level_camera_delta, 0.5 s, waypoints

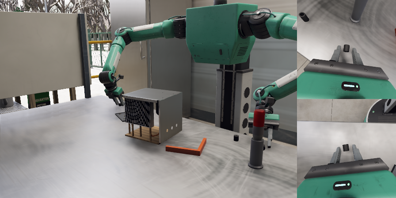R -190 418 1622, 29 87 41, 82 0 -58, 38. L 424 418 951, -26 71 -66, -93 0 37, 38. Camera 438, -1 24 97, 100 3 0

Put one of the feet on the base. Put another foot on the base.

R498501500501501499462 L500501499500500501462
